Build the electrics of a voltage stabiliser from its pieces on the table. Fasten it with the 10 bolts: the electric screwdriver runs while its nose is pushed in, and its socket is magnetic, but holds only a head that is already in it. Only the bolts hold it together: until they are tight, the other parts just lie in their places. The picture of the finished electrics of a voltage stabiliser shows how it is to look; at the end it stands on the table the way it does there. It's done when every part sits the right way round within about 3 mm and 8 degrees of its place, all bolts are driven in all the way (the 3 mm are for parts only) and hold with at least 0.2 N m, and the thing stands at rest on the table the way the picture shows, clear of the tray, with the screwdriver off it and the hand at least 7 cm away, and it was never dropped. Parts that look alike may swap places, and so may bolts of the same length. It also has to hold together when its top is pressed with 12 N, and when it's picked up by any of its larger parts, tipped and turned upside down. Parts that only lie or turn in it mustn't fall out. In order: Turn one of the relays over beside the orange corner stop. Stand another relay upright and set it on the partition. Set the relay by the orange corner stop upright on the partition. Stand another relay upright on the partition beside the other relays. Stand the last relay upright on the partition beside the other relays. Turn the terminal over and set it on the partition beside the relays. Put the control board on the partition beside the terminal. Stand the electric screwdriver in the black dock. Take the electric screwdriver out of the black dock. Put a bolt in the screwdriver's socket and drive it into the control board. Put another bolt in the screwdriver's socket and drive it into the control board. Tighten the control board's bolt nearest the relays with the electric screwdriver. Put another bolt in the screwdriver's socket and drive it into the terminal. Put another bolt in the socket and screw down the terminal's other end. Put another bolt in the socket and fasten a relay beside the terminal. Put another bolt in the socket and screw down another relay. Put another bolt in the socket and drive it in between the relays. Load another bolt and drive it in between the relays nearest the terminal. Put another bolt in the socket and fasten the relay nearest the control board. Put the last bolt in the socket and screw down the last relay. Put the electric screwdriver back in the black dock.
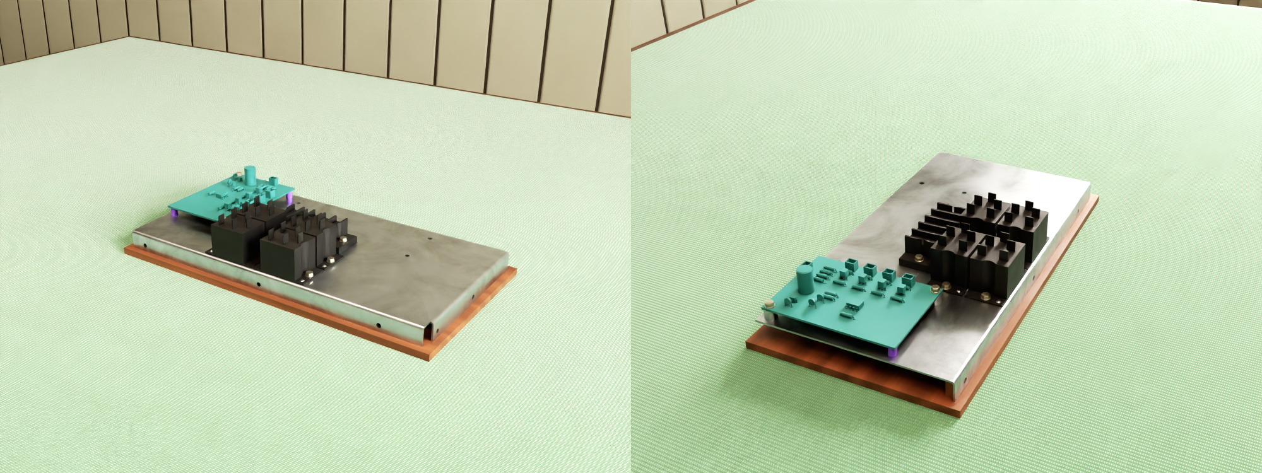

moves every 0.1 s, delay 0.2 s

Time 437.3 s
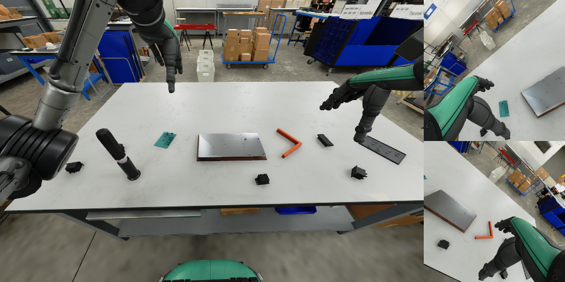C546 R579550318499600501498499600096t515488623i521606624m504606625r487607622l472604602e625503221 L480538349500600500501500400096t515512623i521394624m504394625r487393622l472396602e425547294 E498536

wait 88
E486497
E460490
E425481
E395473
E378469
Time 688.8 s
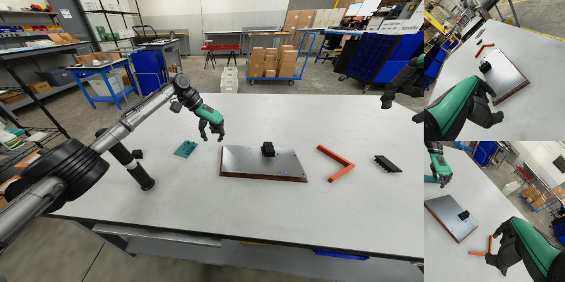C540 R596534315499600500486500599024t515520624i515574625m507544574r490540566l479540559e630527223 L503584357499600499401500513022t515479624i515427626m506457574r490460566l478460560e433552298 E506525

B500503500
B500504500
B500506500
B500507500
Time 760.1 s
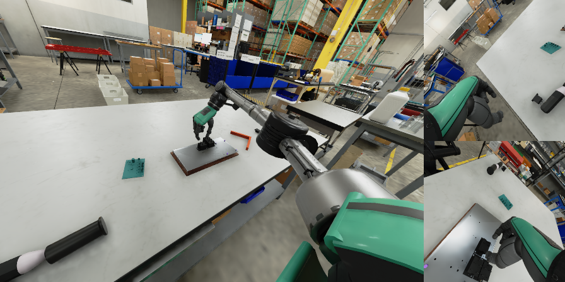C534 R509586390508599507419510443019t515523625i515570625m506543574r490540566l479539560e554538329 L380537261500600501534501406021t515478624i515428626m506456574r490459566l478461559e394532165 E463522

E625543
E638547
E635546
E618540
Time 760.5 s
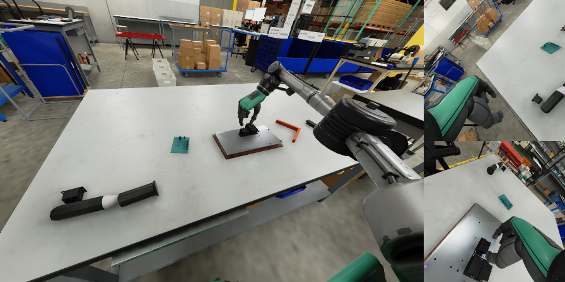C543 R562583380510599504404510473019t515523625i515570625m506543574r490540566l479539560e585535307 L397534301500600501501501400021t515478624i515428626m506456574r490459566l478461559e379529206 E482529

E588529
hold
hold
hold
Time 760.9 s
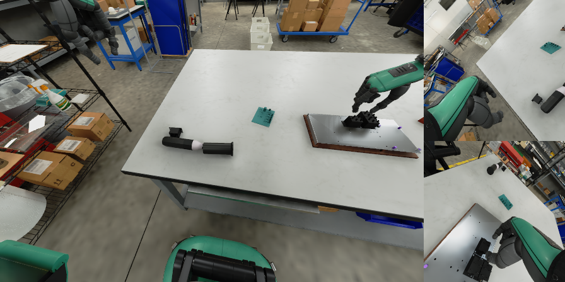C553 R628581335510599499403510523019t515523625i515570625m506543574r490540566l479539560e612532260 L446531345500600501453501412021t515478624i515428626m506456574r490459566l478461559e383527272 E512539

hold
hold
hold
hold
hold
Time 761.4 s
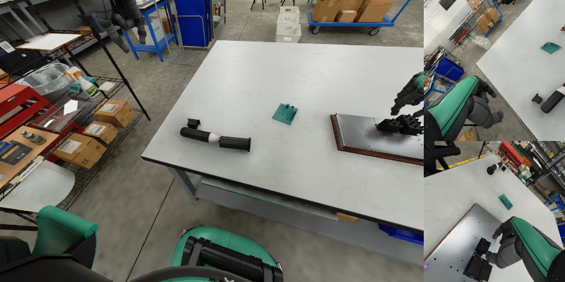C554 R636580325510599498405510531019t515523625i515570625m506543574r490540566l479539560e614532252 L455531350500600501446501416021t515478624i515428626m506456574r490459566l478461559e387526282 E517541

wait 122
R499500500501500500500t500497500i500503501
R490500500t500493500i500507501e510499487
R480499500502500500500i500506500
R469500501502500500500
R462498502504500500500
R455499502504499500500
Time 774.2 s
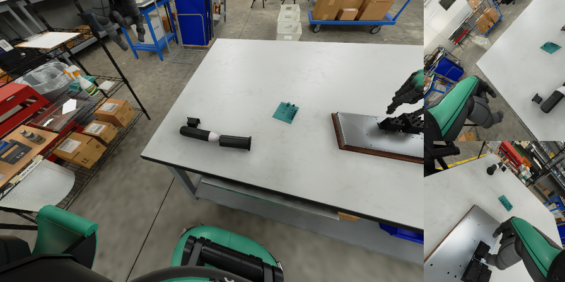C555 R632579325511599499405510530027t515518625i515576626m506543574r490540566l479539560e618531247 L455530349500600500446500416021t515478624i515428626m506456574r490459566l478461559e387526282 E517541

R450499502505499500500
R447501504505499500500e505500487
R447501504506500500500
R447500503506499500500
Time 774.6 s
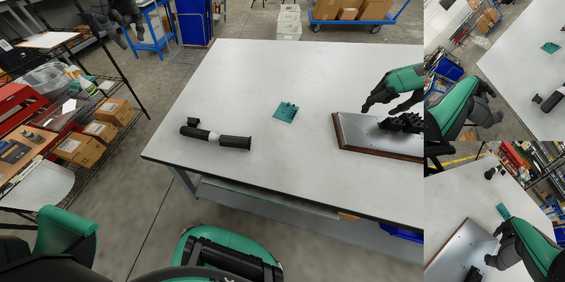C555 R614579326512599505405510530029t515517625i515577625m506543574r490540566l479539560e622532239 L455529349500600501446501416021t515478624i515428626m506456574r490459566l478461559e387526282 E517541

R448500502506499500500
R447500503507499500500
R447501503507499500500e498499504
R447501503507499500500
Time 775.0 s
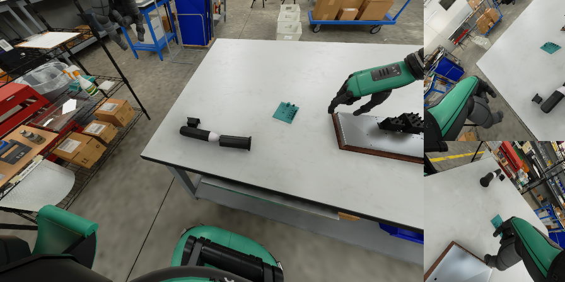C555 R592579328513598513405508530029t515517625i515577625m506543574r490540566l479539560e622532236 L455530349500600501446501416021t515478624i515428626m506456574r490459566l478461559e387526282 E517541

R448500503507499500500
R447502502506499500500
R448501502507499500500e492498516
R447501502507499499500
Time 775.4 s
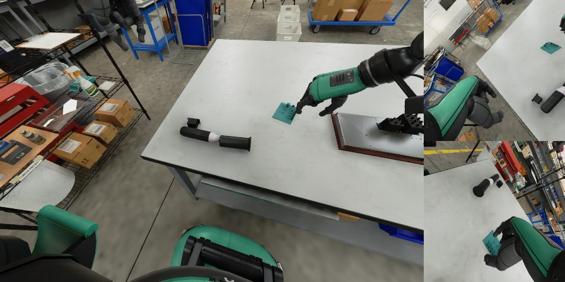C555 R573580330513597522405506530029t515517625i515577625m506543574r490540566l479539560e621533240 L455530350500600501446501416021t515478624i515428626m506456574r490459566l478461559e387526282 E517541

R447500502507499499500
R446500503507499500500
R447500503507499500500
R448500503507499500500e480497526
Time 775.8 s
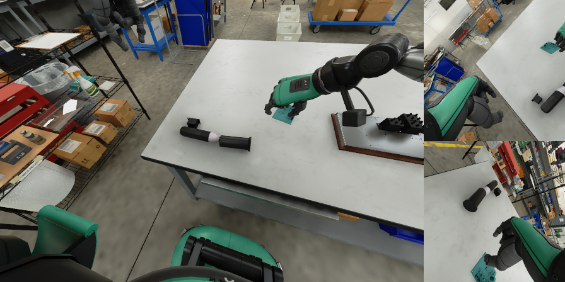C555 R548581332514594532404505529029t515517625i515577625m506543574r490540566l479539560e617533248 L455530350500600501446501416021t515478624i515428626m506456574r490459566l478461559e387526282 E517541

R450500503507499500500
R450499502507499499500
R449500501506499499500
R447500503506499500500
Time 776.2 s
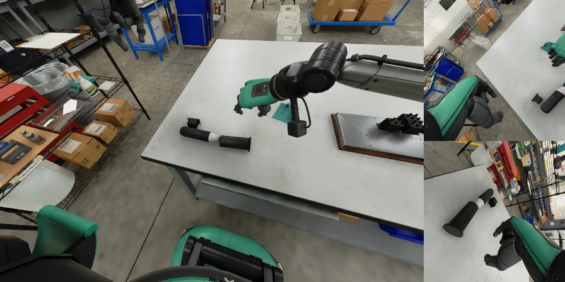C555 R528581334514590540404503528029t515517625i515577625m506543574r490540566l479539560e609532259 L455530350500600501446501416021t515478624i515428626m506456574r490459566l478461559e387526282 E517541

R446501504506499500500e464503527
R446500504506499500500
R449500503506499500500
R454500503505499500500
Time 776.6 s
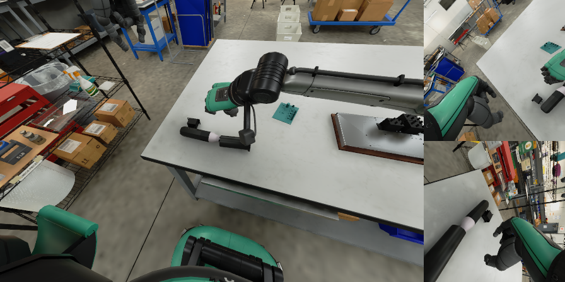C555 R504581336515586549404501527029t515517625i515577625m506543574r490540566l479539560e595533270 L455530350500600501446501416021t515478624i515428626m506456574r490459566l478461559e387526282 E517541

R459502503504499500500
R467506502504500500500e471503510
R475511501503500500500
R487514501
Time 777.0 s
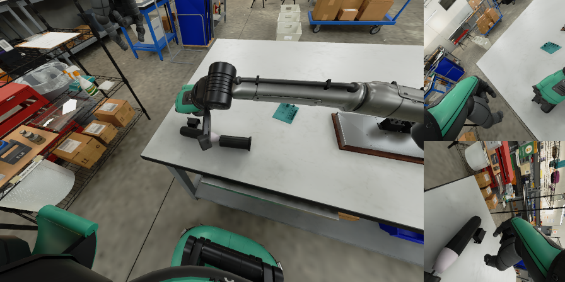C555 R486581337515583554403500526029t515517625i515577625m506543574r490540566l479539560e579535278 L455530350500600501446501416021t515478624i515428626m506456574r490459566l478461559e387526282 E517541

R495515499
R500510499
hold
hold
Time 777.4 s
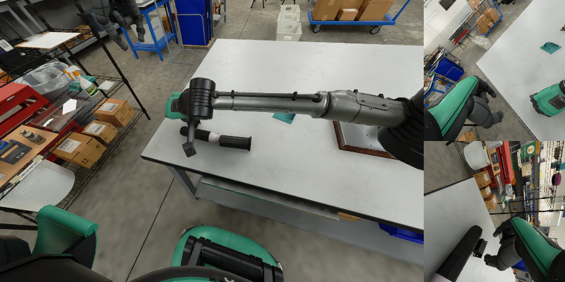C555 R477587338515581556403499526029t515517625i515577625m506543574r490540566l479539560e573538280 L455530350500600501446501416021t515478624i515428626m506456574r490459566l478461559e387526282 E517541

hold
hold
hold
hold
R500500500
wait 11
R500500500t500502500i500498500
R501507502t500506500i500496500m500500499r500500499l500500499
R502516505t501511498i501491499m500500497r500500497l500500498
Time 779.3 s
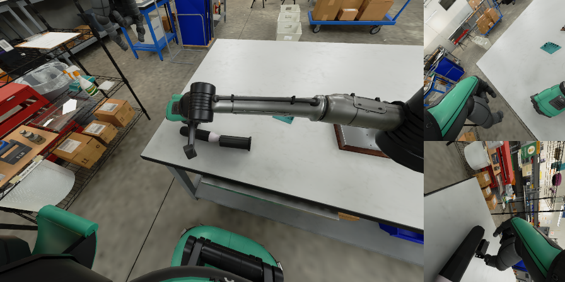C555 R477588338514581556403499526029t515517625i515577625m506543574r490540566l479539560e573538280 L455530350500600501446501416021t515478624i515428626m506456574r490459566l478461559e387526282 E517541

R503520507t500499500i500499500m500501500r500499500l501500500
R502518507i500502500m500500501r500500501l500500501
R502515505t499494501l500500501
R501510503
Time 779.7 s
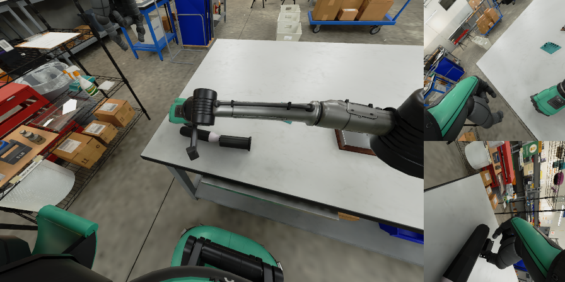C555 R477593340514581556403499526018t516524624i516571625m506543572r490540565l479539559e572541280 L455530350500600501446501416021t515478624i515428626m506456574r490459566l478461559e387526282 E517541

R501506501
hold
hold
Rt500504500i500499500
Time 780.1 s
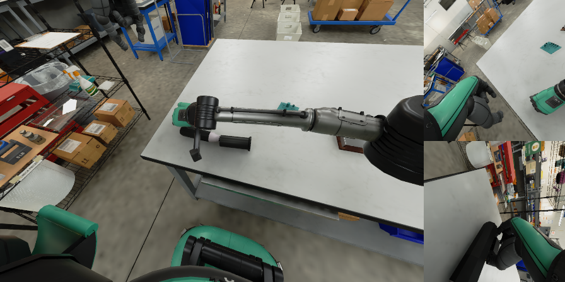C555 R478598341514581556403499526026t515518625i515575625m506543574r490540566l479539560e572544279 L455530350500600501446501416021t515478624i515428626m506456574r490459566l478461559e387526282 E517541

Rt500507500i500496500
hold
Rt500506500i500496500
Rt500505500i499496500
Rt500505500i499496500
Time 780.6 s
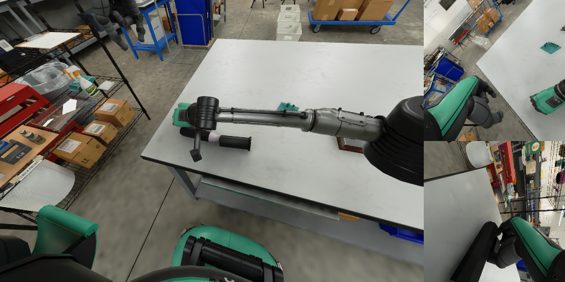C555 R478598341514581556403499526019t515524625i516572625m506543574r490540566l479539560e572544279 L455530350500600501446501416021t515478624i515428626m506456574r490459566l478461559e387526282 E517541

Rt500500499i500496500
Rt501506498i501495499
Rt501512496i502489497m500500497r500500497l500500498
Rt501519495i502484495
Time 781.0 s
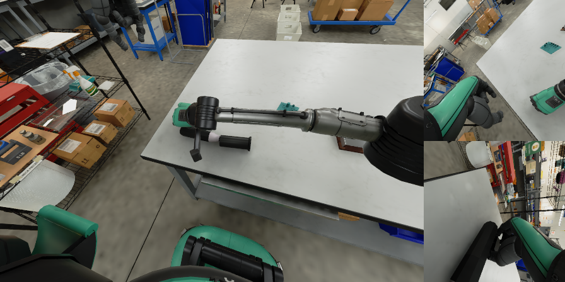C555 R478598341514581556403499526015t515527625i515570626m506543574r490540566l479539560e572544279 L455530350500600501446501416021t515478624i515428626m506456574r490459566l478461559e387526282 E517541

Rt501517495m500500497r500500497l501500497
Rm500500497r500500497
Rm500500497r500500497l501501497
Rm500500497r500500497
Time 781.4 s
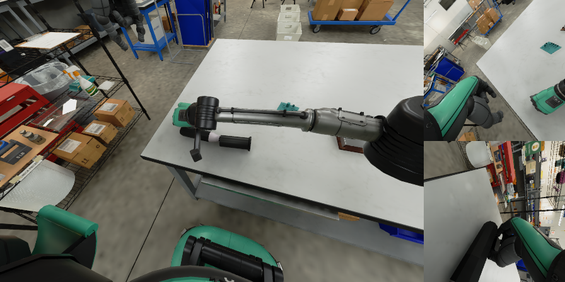C555 R478598341514581556403499526012t515529624i515568625m506543571r490540563l479539557e572544279 L455530350500600501446501416021t515478624i515428626m506456574r490459566l478461559e387526282 E517541

Rm500500497r500500497l500500498
Rm500500497l500500498
Rm500500497r500501497l500500498
Rl500501498
Rm500501498
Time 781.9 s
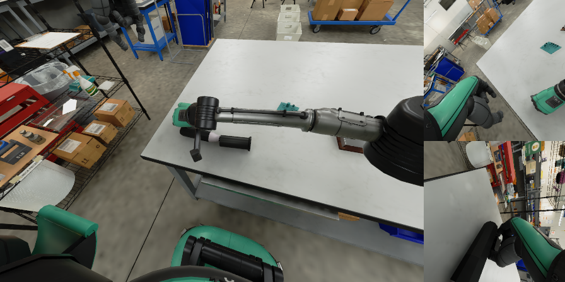C555 R478598341514581556403499526012t515529624i515568625m506543566r490540559l479540554e572544279 L455530350500600501446501416021t515478624i515428626m506456574r490459566l478461559e387526282 E517541

Rr499501499
Rm500501499l500501499
Rm500501499r500501499
Rr500502499
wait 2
R500498500
R500490500499502500500
R501481499497506500500
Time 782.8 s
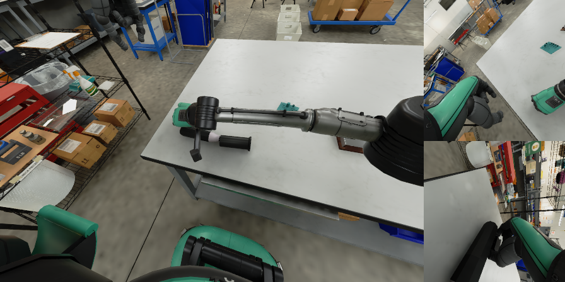C555 R478598341514581556403499526013t515529624i515568625m506545562r490543556l478542551e572544279 L455530350500600501446501416021t515478624i515428626m506456574r490459566l478461559e387526282 E517541

R502477499495511502500t501515496e496487503
R503479500492514503500
R507482500491516504500
R512487498491517504500
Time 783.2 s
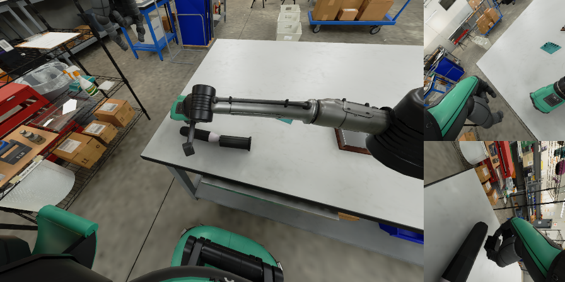C555 R479591341519584550407499536013t515529624i515568625m506545562r490543556l478542551e571541280 L455530350500600501446501416021t515478624i515428626m506456574r490459566l478461559e387526282 E517541

R515490498492517504500
R516493498492516505500
R517496497492516506500
R517498496492517506500
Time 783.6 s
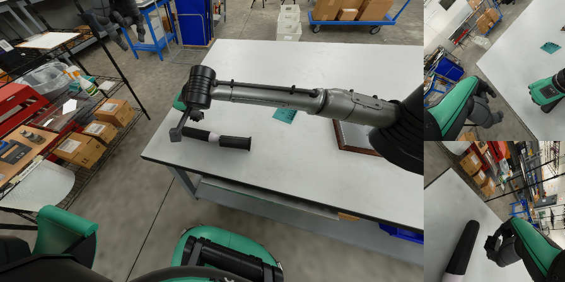C555 R484586340523591534418499557013t515529624i515568625m506545562r490543556l478542551e571539280 L455530350500600501446501416021t515478624i515428626m506456574r490459566l478461559e387526282 E517541

R517500497493517506500
R517500497493517507500
R516499498494517507500e510502496
R516499498494517508500
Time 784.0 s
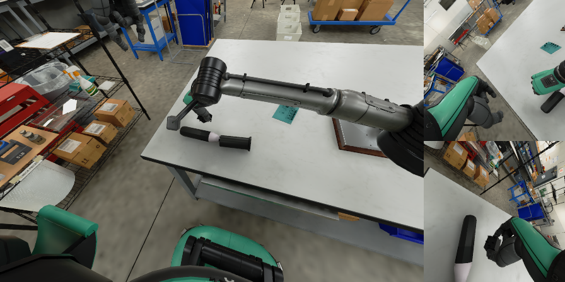C555 R491586338520596518435499576013t515529624i515568625m506545562r490543556l478542551e575541279 L455530350500600501446501416021t515478624i515428626m506456574r490459566l478461559e387526282 E517541

R516499498495516508500
R517500497495516508500
R516499498496516508500
R516500497496517509500
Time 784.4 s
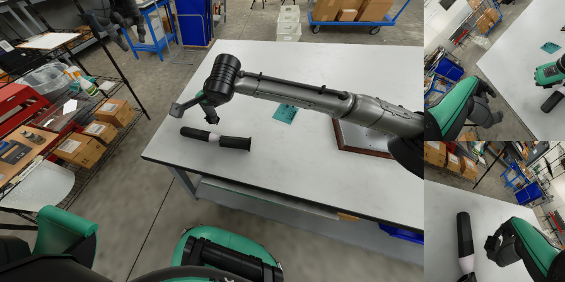C555 R497586337511599507455499589013t515529624i515568625m506545562r490543556l478542551e580543277 L455530350500600501446501416021t515478624i515428626m506456574r490459566l478461559e387526282 E517541

R516500497497517509500
R516500496497516509500e515505492
R517500496498516509500
R517499497499517510500
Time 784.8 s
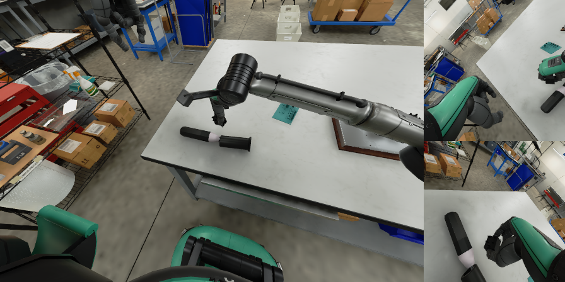C555 R502586335500600501475499597013t515529624i515568625m506545562r490543556l478542551e586546274 L455530350500600501446501416021t515478624i515428626m506456574r490459566l478461559e387526282 E517541

R516499496499517510500
R516500495499516509500
R515500495500516509500
R516500496501517509500
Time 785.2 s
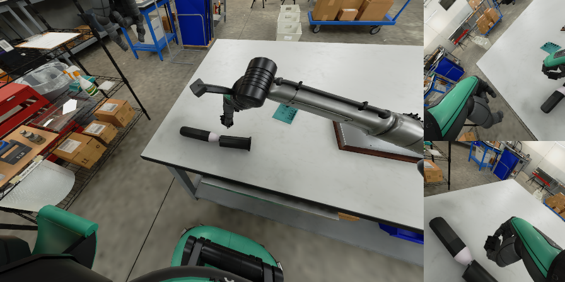C555 R509585334484599501502500600013t515529624i515568625m506545562r490543556l478542551e592549269 L455530350500600501446501416021t515478624i515428626m506456574r490459566l478461559e387526282 E517541

R516501496502517510500
R516501496502516510500i503485496
R516501495502516509500e512506487
R516500495503517509500
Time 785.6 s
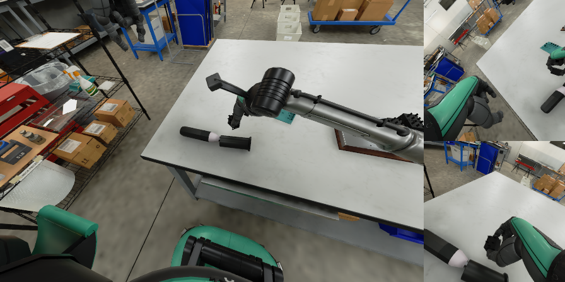C555 R516585332471595508526499596012t515529624i515568625m506545562r490543556l478542551e597554264 L455530350500600501446501416021t515478624i515428626m506456574r490459566l478461559e387526281 E517541

R515500495504517508500
R515500495505516508500
R515501495505516508500
R516501494505517508500
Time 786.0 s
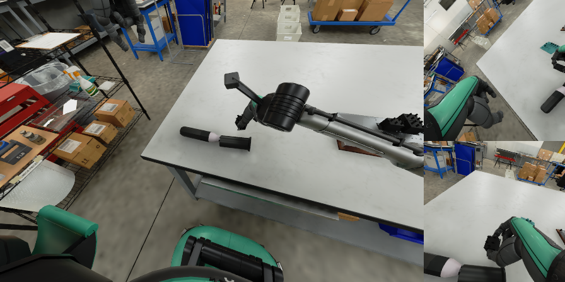C555 R522585331463590521549500587012t515529624i516568625m506545562r490543556l478542551e602557258 L455530350500600501446501416021t515478624i515428626m506456574r490459566l478461559e387526282 E517541

R516501494506517508500t502515496
R516501494507516507500e506507488
R515501494507516507500
R516501494507517506500
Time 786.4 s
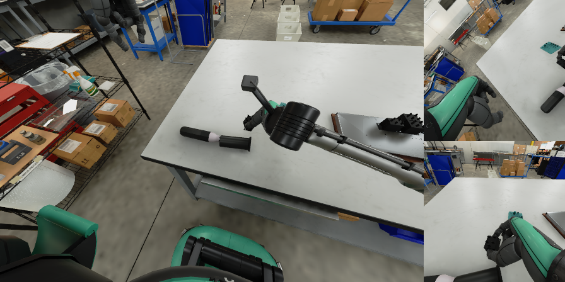C555 R529585329459583538568500573012t515529624i516568625m506545562r490543556l478542551e605562252 L455530350500600501446501416021t515478624i515428626m506456574r490459566l478461559e387526282 E517541

R517501494507517506500
R517501493508517505500
R517502493508517505500
R516503493509516505500t503515496e500508492
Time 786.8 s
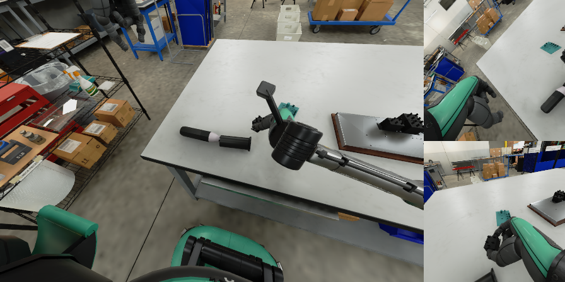C555 R536585328463574556584500554012t515529624i516568625m506545562r490543556l478542551e606565248 L455530350500600501446501416021t515478624i515428626m506456574r490459566l478461559e387526282 E517541

R517504494509516504500i501485496
R518506494509516503500
R516512494507514502500
R512517495505510501500
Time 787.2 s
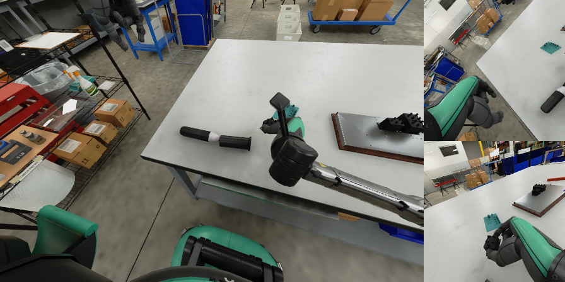C555 R544586325474564573594500533012t516529624i516568625m506545562r490543556l478542551e606569244 L455530350500600501446501416021t515478624i515428626m506456574r490459566l478461559e387526282 E517541

R506519497503506501500t501515496e495515488
R502517499
R500510499
hold
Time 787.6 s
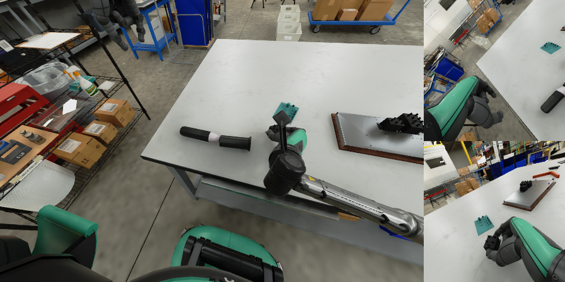C555 R548593324483558579598501521012t516529624i515568625m506545562r490543556l478542551e605574239 L455530350500600501446501416021t515478624i515428626m506456574r490459566l478461559e387526282 E517541

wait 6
R500500500
R500502500e498503497
R500503500
R500504500e496507494
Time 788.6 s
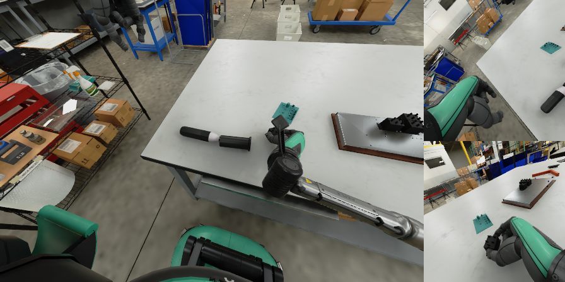C555 R548595324483558579598500521012t516529624i515568625m506545562r490543556l478542551e604576238 L455530350500600501446501416021t515478624i515428626m506456574r490459566l478461559e387526282 E517541

R499504500
R500504500
R500503500
R501504500t500515496
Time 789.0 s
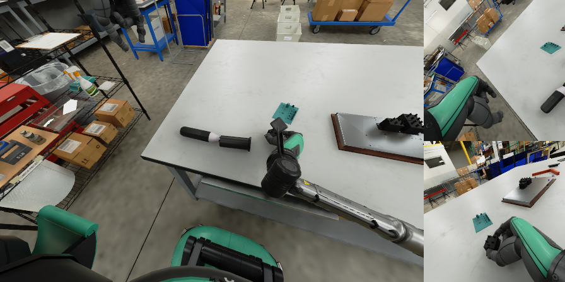C555 R548596324483558579598501521012t516529624i515568625m506545562r490543556l478542551e603578236 L455530350500600501446501416021t515478624i515428626m506456574r490459566l478461559e387526282 E517541

R501505499
R500500500500500500500
hold
hold
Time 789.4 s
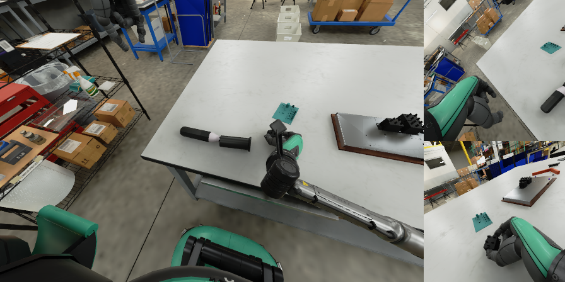C555 R548597324483558580598500521012t516529624i516567625m506545562r490543556l478542551e603579236 L455530350500600501446501416021t515478624i515428626m506456574r490459566l478461559e387526282 E517541

hold
R500500500
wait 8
Rt501515495
hold
hold
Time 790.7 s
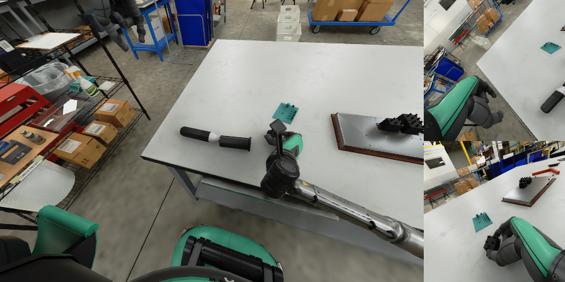C555 R548597324483558580598500521012t515529624i515567625m506545562r490543556l478542551e603579236 L455530350500600501446501416021t515478624i515428626m506456574r490459566l478461559e387526282 E517541

hold
hold
hold
hold
hold
hold
hold
hold
hold
hold
hold
hold
hold
hold
hold
hold
hold
hold
hold
hold
Rt502515496
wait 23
Rt502513496i502487496
Rt501505499i501495499
Rt500499500i500501500
Rt500499500
Rt500498500i500502500
Rt500498500i500502500
Rt500497500i500503500
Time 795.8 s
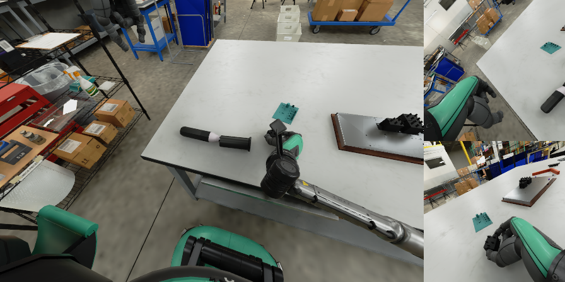C555 R548597324483558580598500521015t515527624i515569625m506545562r490543556l478542551e603579236 L455530350500600501446501416021t515478624i515428626m506456574r490459566l478461559e387526282 E517541

hold
Rt500496500i500501500m500499505r500499502l500498502
Rm500499506r500498506l500498505
R500499499m500500506r500498504l500499504
R501492496m500500506r500497504l500500503
R502484492t500497500i500502500m500500505r500498504
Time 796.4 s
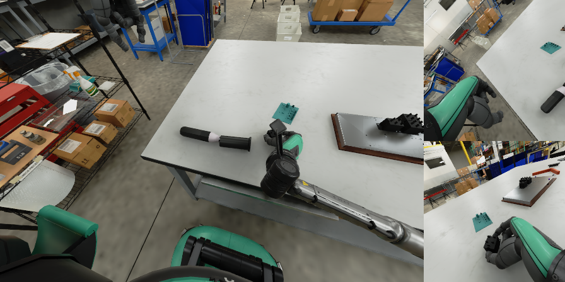C555 R548597324483558580598500521021t515523624i515572625m506544567r490542558l478540553e603579236 L455530350500600501446501416021t515478624i515428626m506456574r490459566l478461559e387526282 E517541

R502483493498495500500t500495500i500505500m500499504l500500502
R502487495497490499500t500495500m500500502
R503492498496485499500m500500501r500500502l500500502
R503496500495483499500r500501502e523478486
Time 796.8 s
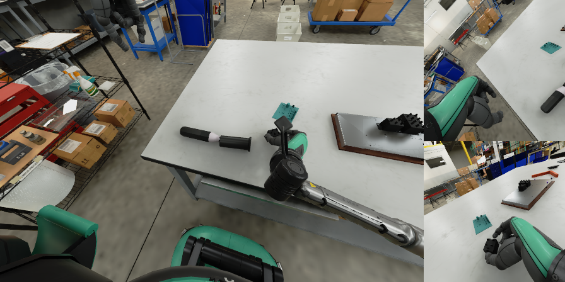C555 R548592322481559579597501523025t515520624i515574625m506544573r490539564l478540556e605577235 L455530350500600501446501416021t515478624i515428626m506456574r490459566l478461559e387526282 E517541

R502497501495481498500
R502498501495481498500l501499502
R502497501495481498500l501500501
R502497501495482498500l501500501
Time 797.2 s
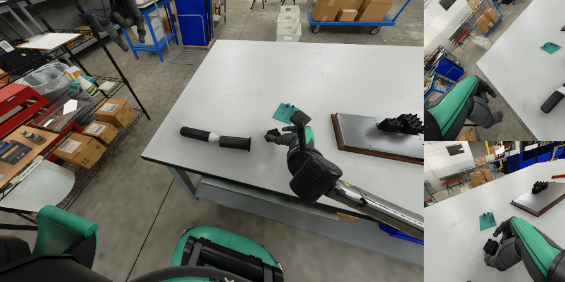C555 R549591321465564568589501545029t515517624i515577625m506544574r490540566l478540558e613569230 L455530350500600501446501416021t515478624i515428626m506456574r490459566l478461559e387526282 E517541

R502497501495482497500
R502498502496481497500
R501498502496481497500
R501498501496481496500e509481496
